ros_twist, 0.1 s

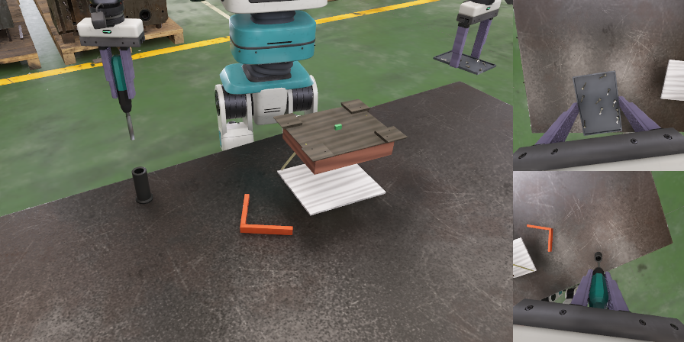R 486 -475 326, 0 0 -100, -29 -96 0, 27. L 389 503 277, 0 0 -100, 40 -92 0, 96. Base. Camera 1492 -384 802, -79 18 -59, 22 97 0

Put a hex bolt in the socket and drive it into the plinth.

right_twist: {linear: {x: -0.001, y: 0.003, z: 0.141}, angular: {x: 0.00, y: 0.00, z: 0.00}}
right_gripper: {position: 0.000}
left_twist: {linear: {x: 0.000, y: 0.000, z: 0.000}, angular: {x: 0.00, y: 0.00, z: 0.00}}
left_gripper: {position: 0.086}
cmd_vel: {linear: {x: 0.000, y: 0.000}, angular: {z: 0.00}}
